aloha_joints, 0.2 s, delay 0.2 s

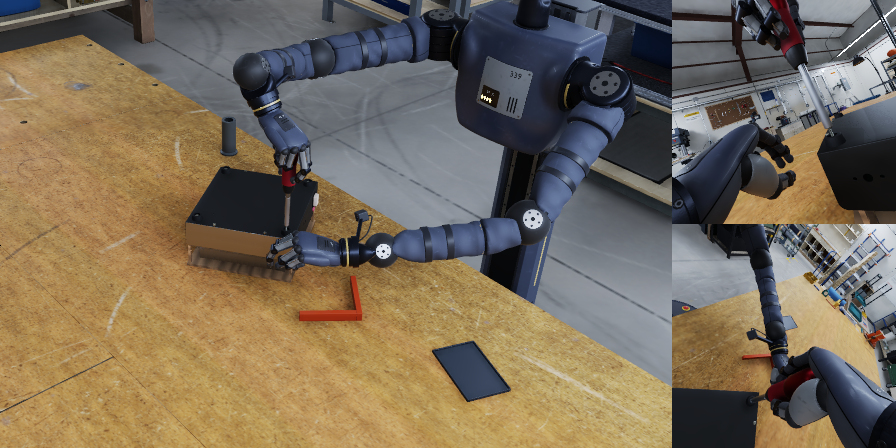R joints 83 27 -62 53 102 -95 -68, 632 -171 267, 1 -6 -100, -11 99 -6, 22, tips 15 29 124, 23 65 125, 6 66 125, -10 43 56, -22 42 51. L joints 49 4 -61 52 11 4 46, 704 -127 98, 44 -62 -65, -62 32 -72, 9, tips 15 -35 124, 23 -59 125, 6 -59 125, -10 -40 66, -21 -39 59. Torso joints 675. Base. Camera 1729 898 1152, -64 -54 -55, -68 73 6
[0.850, 0.062, -1.063, 0.916, 0.196, 0.066, 0.796, 0.10, 0.015, -0.035, 0.124, 0.023, -0.059, 0.125, 0.006, -0.059, 0.125, -0.010, -0.040, 0.066, -0.021, -0.039, 0.059, 1.453, 0.463, -1.076, 0.925, 1.776, -1.657, -1.193, 0.23, 0.015, 0.029, 0.124, 0.023, 0.065, 0.125, 0.006, 0.066, 0.125, -0.010, 0.043, 0.056, -0.022, 0.042, 0.051, 0.675, 0.000, 0.000, 0.000]

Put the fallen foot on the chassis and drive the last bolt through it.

[0.849, 0.063, -1.062, 0.918, 0.196, 0.065, 0.796, 0.10, 0.015, -0.035, 0.124, 0.023, -0.059, 0.125, 0.006, -0.059, 0.125, -0.010, -0.041, 0.065, -0.021, -0.040, 0.060, 1.447, 0.466, -1.075, 0.935, 1.774, -1.652, -1.189, 0.07, 0.017, 0.048, 0.118, 0.022, 0.055, 0.121, 0.006, 0.057, 0.122, -0.010, 0.044, 0.056, -0.021, 0.042, 0.052, 0.675, 0.000, 0.000, 0.001]
